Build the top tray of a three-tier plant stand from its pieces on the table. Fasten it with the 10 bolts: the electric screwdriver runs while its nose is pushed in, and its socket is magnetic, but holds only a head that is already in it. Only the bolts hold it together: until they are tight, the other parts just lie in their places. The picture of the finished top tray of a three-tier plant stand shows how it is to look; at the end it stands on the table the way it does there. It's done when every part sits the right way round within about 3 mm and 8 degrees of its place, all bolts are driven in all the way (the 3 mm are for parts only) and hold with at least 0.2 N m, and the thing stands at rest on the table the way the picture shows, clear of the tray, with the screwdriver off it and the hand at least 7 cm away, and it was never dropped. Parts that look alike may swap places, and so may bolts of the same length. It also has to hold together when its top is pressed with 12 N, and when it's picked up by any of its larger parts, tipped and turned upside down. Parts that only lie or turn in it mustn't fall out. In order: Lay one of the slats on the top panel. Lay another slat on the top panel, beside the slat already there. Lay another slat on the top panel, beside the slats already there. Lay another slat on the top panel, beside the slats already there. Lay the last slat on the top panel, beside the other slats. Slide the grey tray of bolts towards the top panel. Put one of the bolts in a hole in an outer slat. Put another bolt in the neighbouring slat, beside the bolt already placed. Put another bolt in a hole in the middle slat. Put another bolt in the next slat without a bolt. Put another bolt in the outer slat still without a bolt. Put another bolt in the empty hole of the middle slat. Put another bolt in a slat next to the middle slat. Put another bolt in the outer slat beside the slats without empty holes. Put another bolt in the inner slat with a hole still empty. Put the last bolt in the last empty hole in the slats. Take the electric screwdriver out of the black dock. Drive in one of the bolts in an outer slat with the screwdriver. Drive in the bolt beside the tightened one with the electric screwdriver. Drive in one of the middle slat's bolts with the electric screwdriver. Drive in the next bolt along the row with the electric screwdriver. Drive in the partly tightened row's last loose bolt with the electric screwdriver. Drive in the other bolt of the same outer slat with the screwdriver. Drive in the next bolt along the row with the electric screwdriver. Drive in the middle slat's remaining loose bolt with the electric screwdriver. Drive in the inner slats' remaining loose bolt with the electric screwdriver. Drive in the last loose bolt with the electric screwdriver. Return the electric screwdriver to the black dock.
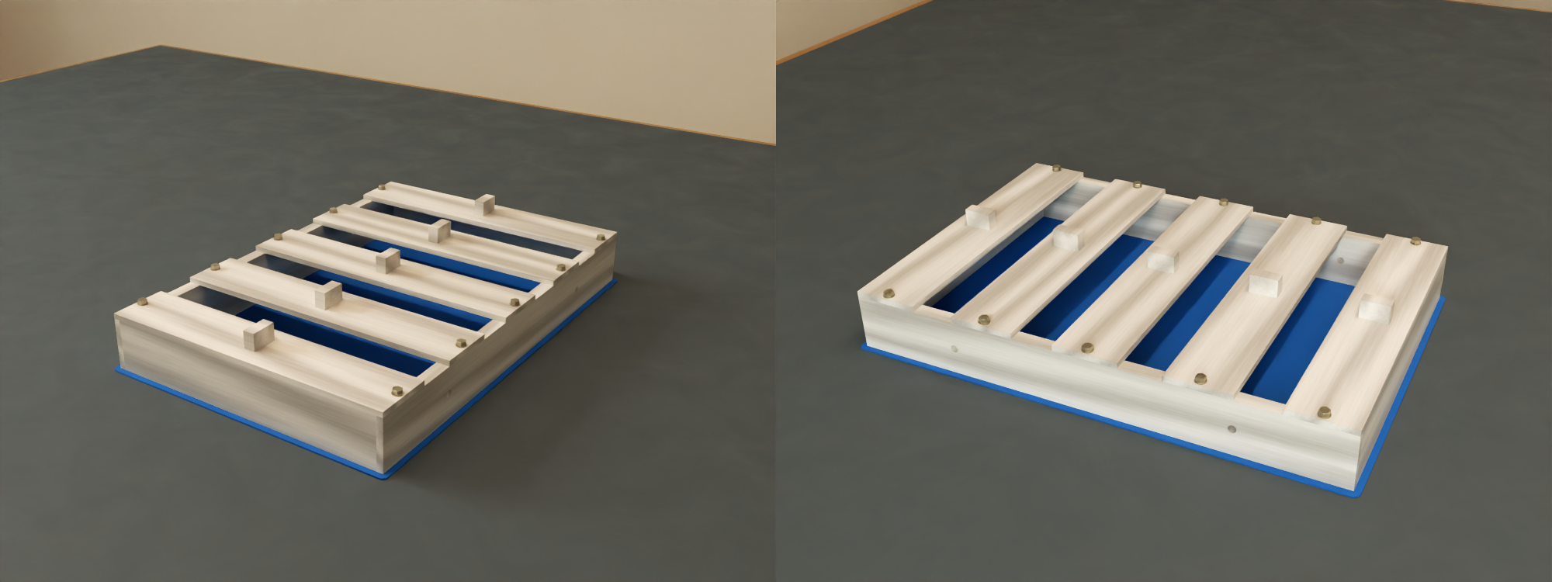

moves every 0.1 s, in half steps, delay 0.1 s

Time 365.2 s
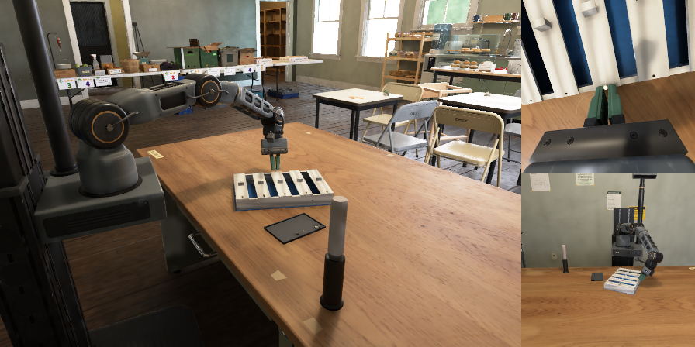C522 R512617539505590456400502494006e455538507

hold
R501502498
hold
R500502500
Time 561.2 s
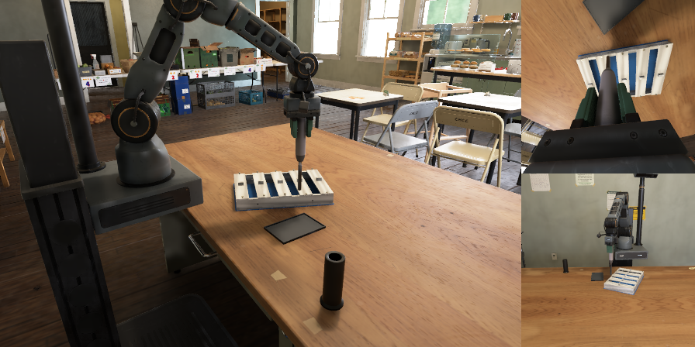C522 R527569487500600500401500488030e455479473

R453500494
R468504496
R483508497
R494508499
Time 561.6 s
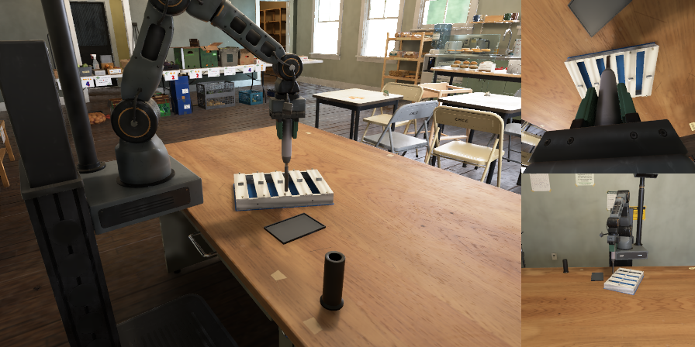C522 R517570486500600500401500488030e447476472

hold
R500502500
R500502500
hold
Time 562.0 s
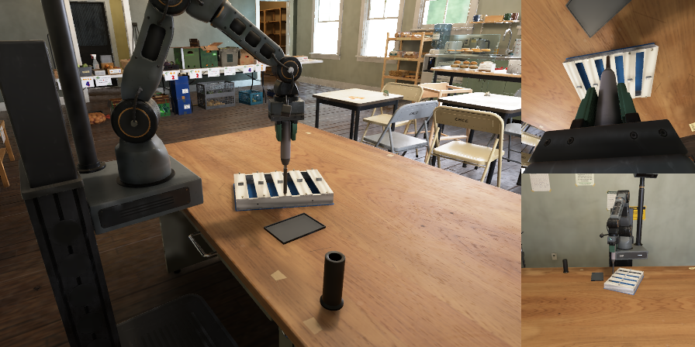C522 R517571486500600500401500488030e447476472

R500500500
hold
R502500501
R503500502
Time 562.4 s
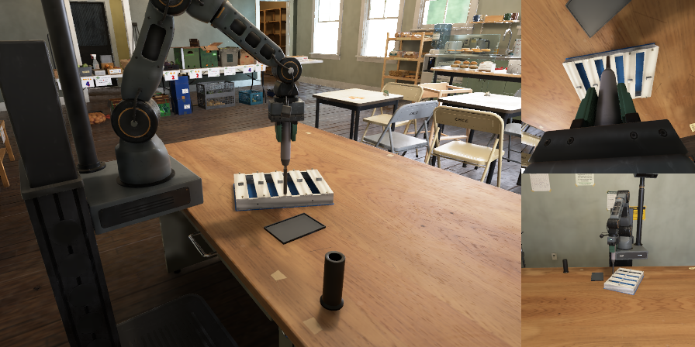C522 R517572486500600500401500488030e448476472

hold
R503498499
hold
R501502498
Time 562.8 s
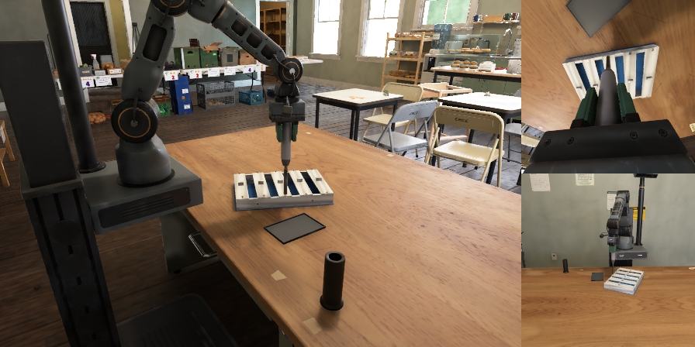C522 R517572486499600500401499488030e448476472

R498504499
R498506499
R498508499
R498508499
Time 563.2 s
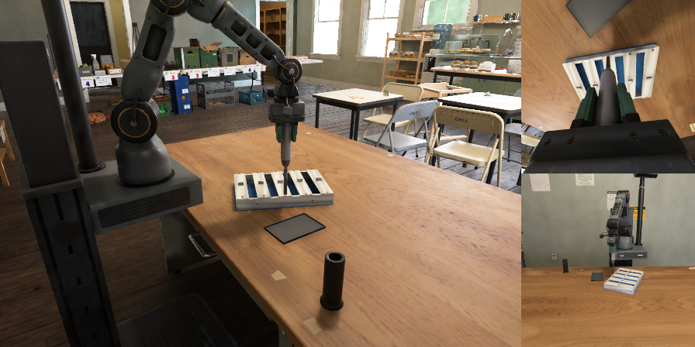C522 R517572486500600500401500488030e448476472

R497508501
R497508501
hold
R500508500
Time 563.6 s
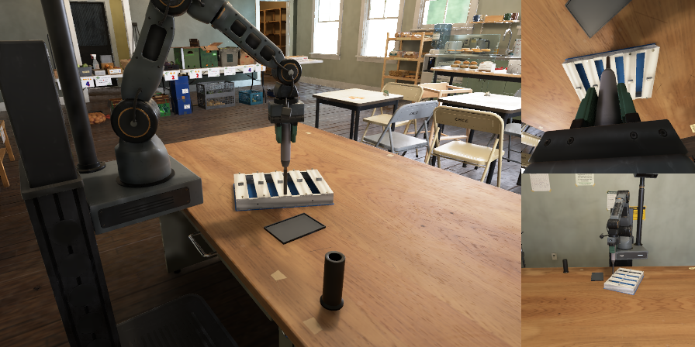C522 R517573486500600500401500488030e448476472

hold
hold
R500506500
hold
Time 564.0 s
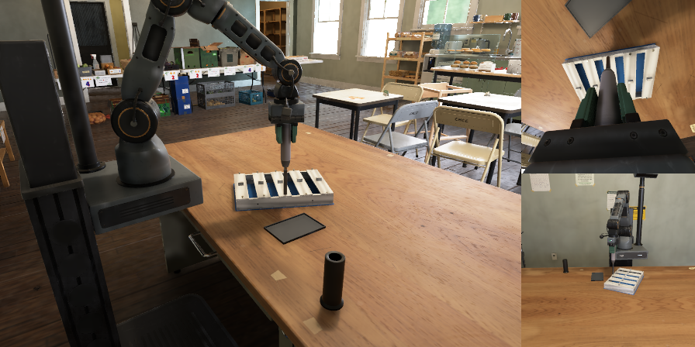C522 R517573486500600500401500488030e448476472

hold
hold
R501506498
R501508498
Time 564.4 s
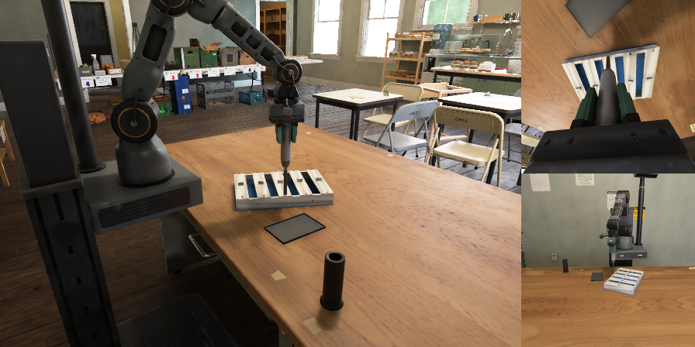C522 R517573486500600500401500488030e448476472

hold
hold
hold
R500508500
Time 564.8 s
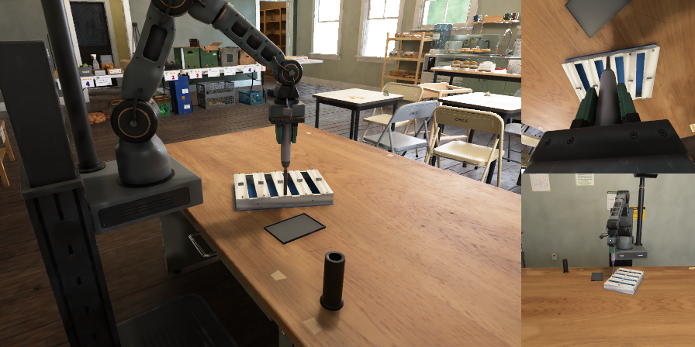C522 R517573486500600500401500488030e449476472

hold
hold
hold
hold
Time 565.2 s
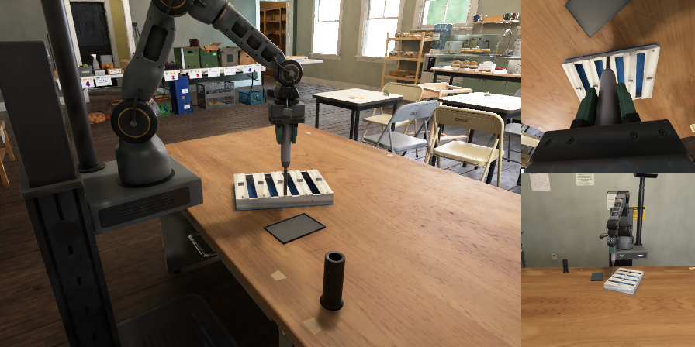C522 R517573486500600500401500488030e449476472

hold
R499508502
hold
hold
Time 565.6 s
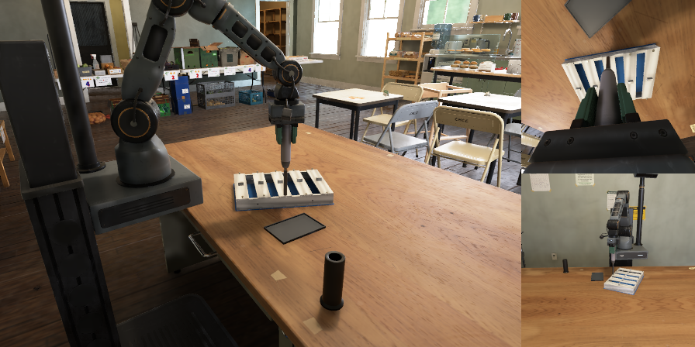C522 R517574486500600500401500488030e449476472

hold
hold
R498508499
hold
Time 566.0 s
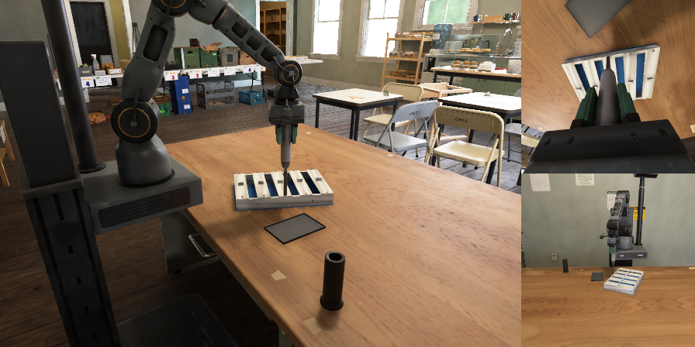C522 R517574486500600500401500488030e449476472

hold
hold
R500508500
hold
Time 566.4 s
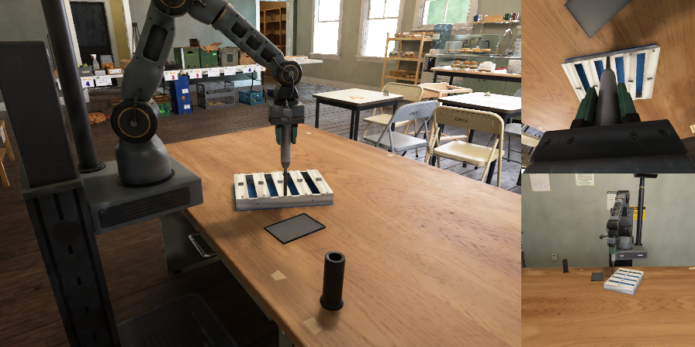C522 R517574486500600500401500488030e449476472

hold
R500506500
hold
hold
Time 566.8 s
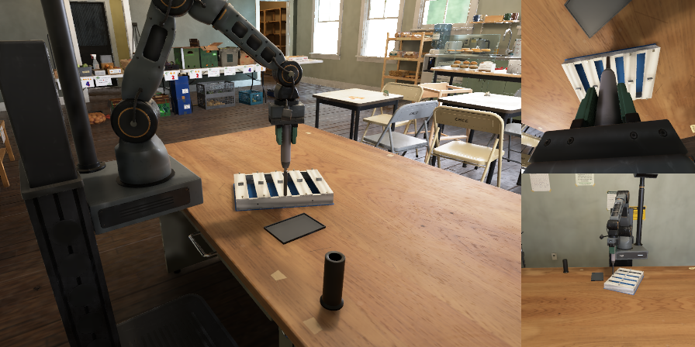C522 R517574486500600500401500488030e449476472

hold
hold
R500504500500496500500
R502498501500490500500
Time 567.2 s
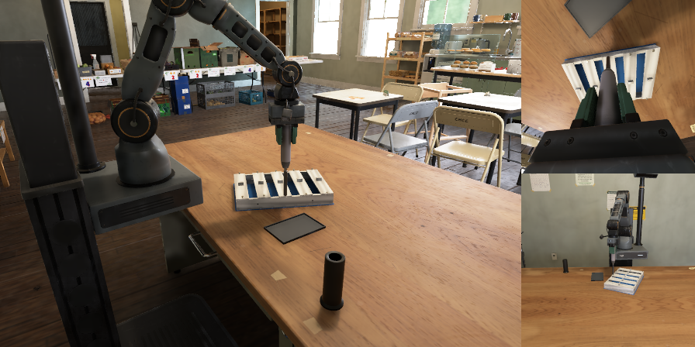C522 R517574486500600500401500487030e449476472

R501486503
R501474503
R501474503501498498500
hold
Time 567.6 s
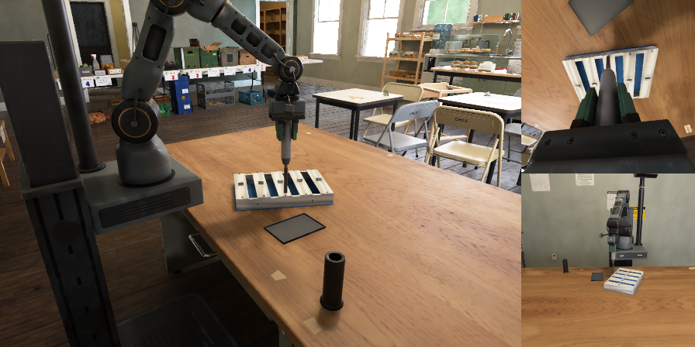C522 R517570487500600500401500483030e448476472

hold
hold
R498498499
hold
hold
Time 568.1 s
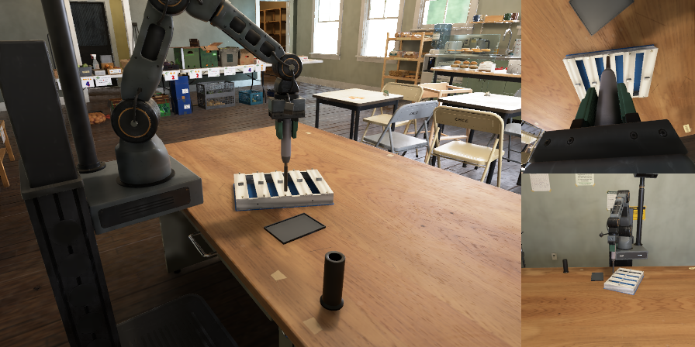C522 R517570487500600500402500483030e447476472

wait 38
R498498499
R485494498
R467490497
R446490495
R436494491
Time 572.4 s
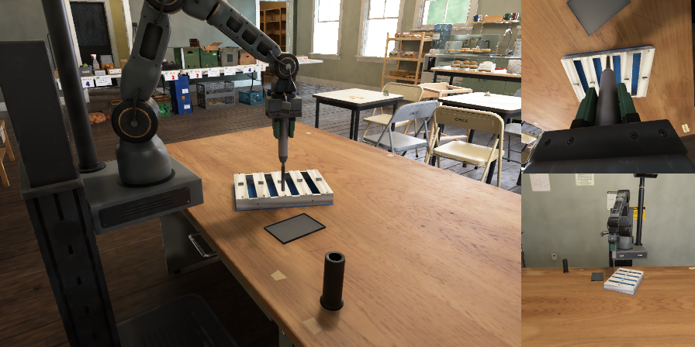C522 R514569486500600500402500483030e444474471

R443500491
R457504494
R476506498
R488508500
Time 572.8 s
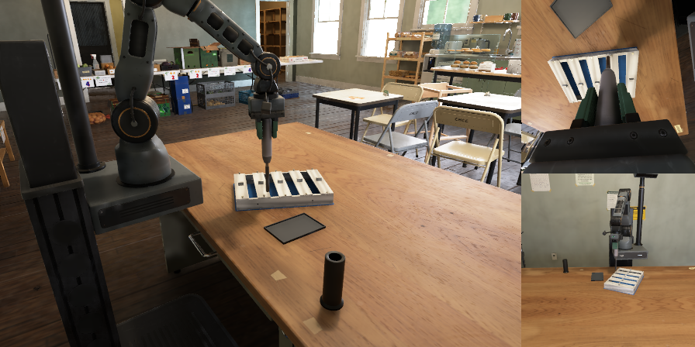C522 R501569485500600500402500482030e433472469

R496508500
R498504499
R498500499
R500500500
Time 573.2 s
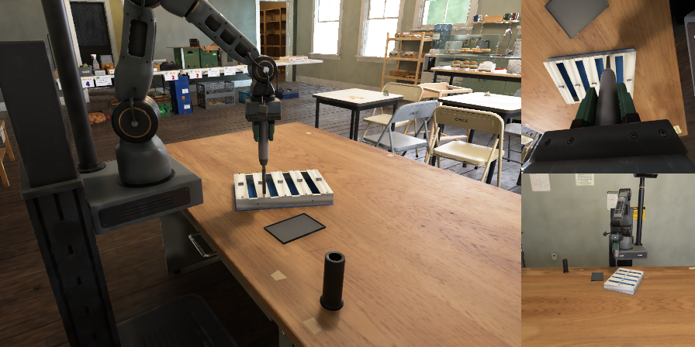C522 R501571485500600500402500482030e434472469

R500502500
R500504500
R498504499
R498506499
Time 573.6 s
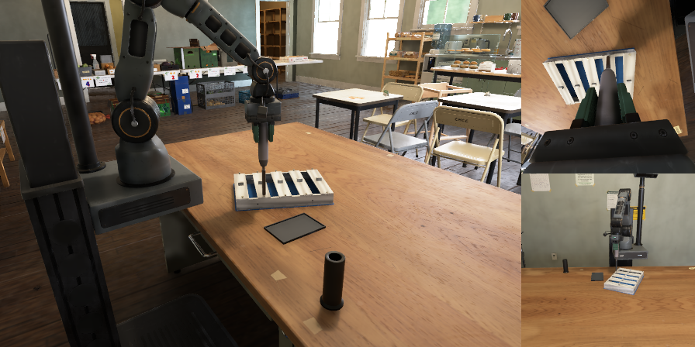C522 R500571485500600500402500483030e434472469

R498508499
R501510498
R501512498
hold
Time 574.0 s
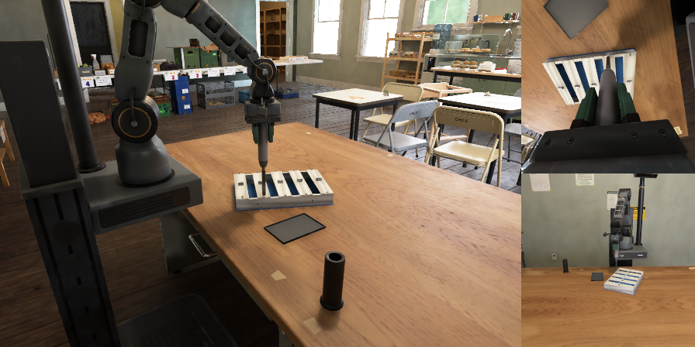C522 R500572484500600500402500482030e434472469

R500508500
R500508500
hold
hold
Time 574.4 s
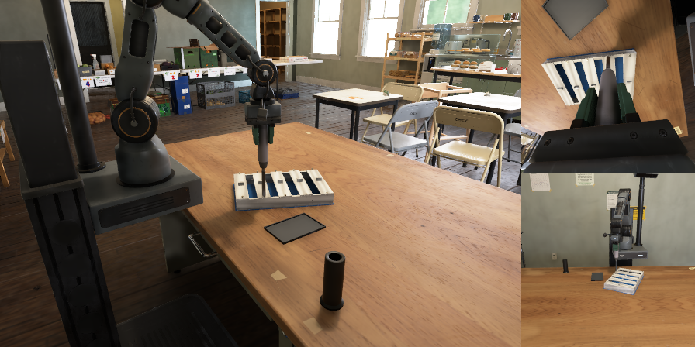C522 R500573484500600500402500483030e435472469

hold
hold
hold
hold
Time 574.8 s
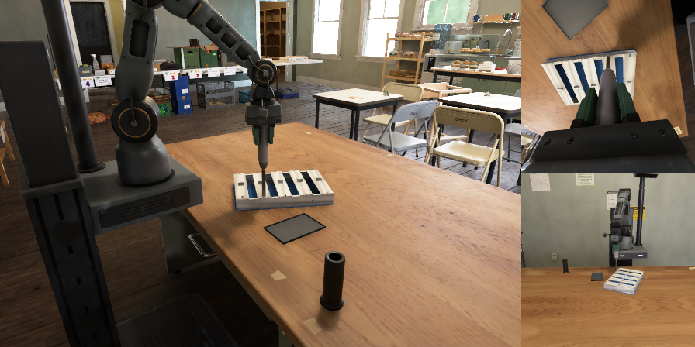C522 R500573484500600500402500483030e435472469

R500508500
hold
hold
hold
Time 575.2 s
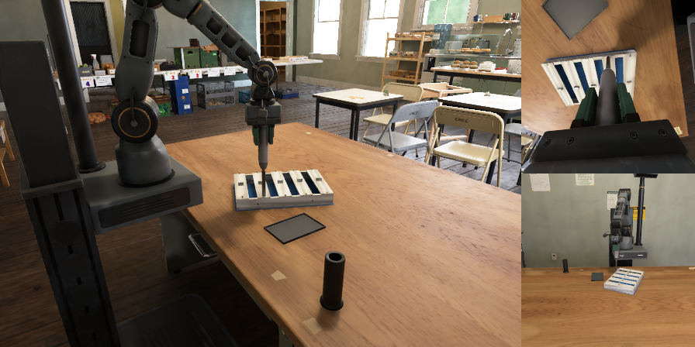C522 R500573484500600500402500483030e435472469

hold
hold
R501506498
hold
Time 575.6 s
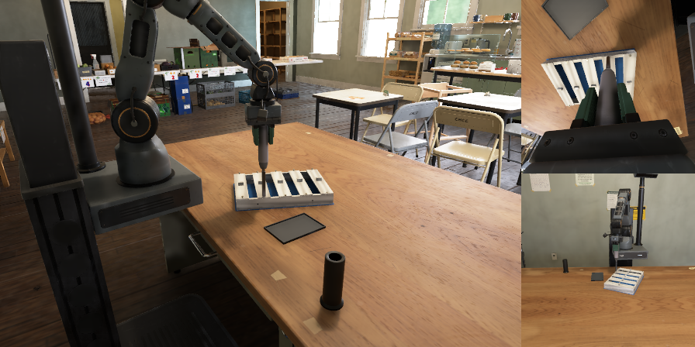C522 R500573484500600500402500483030e435472469

hold
R500506500
hold
hold
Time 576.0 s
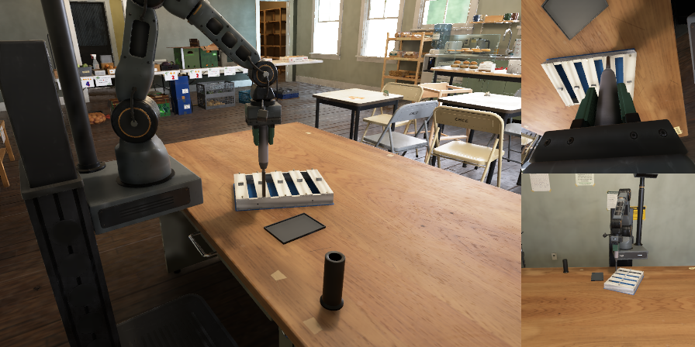C522 R500573484500600500402500483030e435472469

hold
R499508497
hold
hold
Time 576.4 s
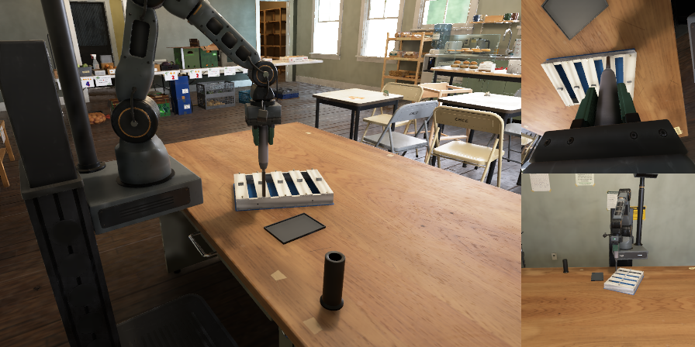C522 R500574484500600501402500483030e435472469

hold
R500506500
hold
R500508500
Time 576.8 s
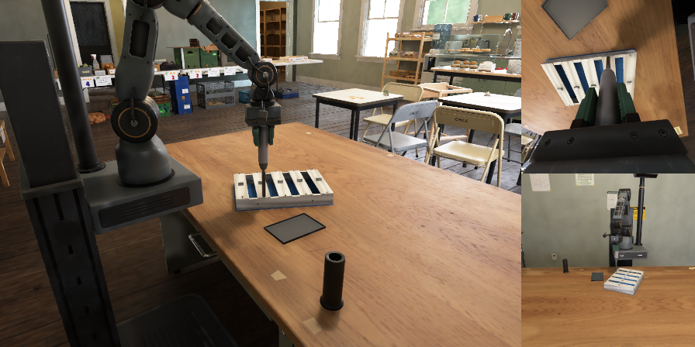C522 R500574484500600501402500483030e435472469

hold
hold
hold
hold
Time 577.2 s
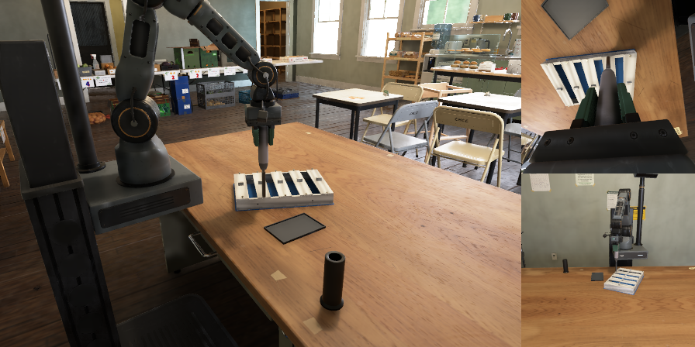C522 R500574484500600500402500482030e436472469

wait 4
R500506500500498500500
R500504500500492500500
R500496500500490500500
R499482502
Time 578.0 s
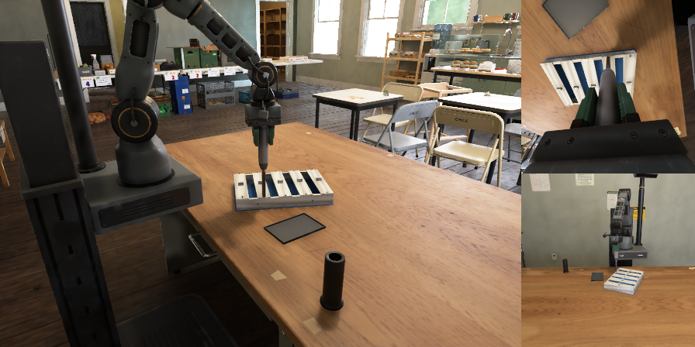C522 R500574484500600501402500480030e436472469

R501476503
R501480503
R500492500
hold
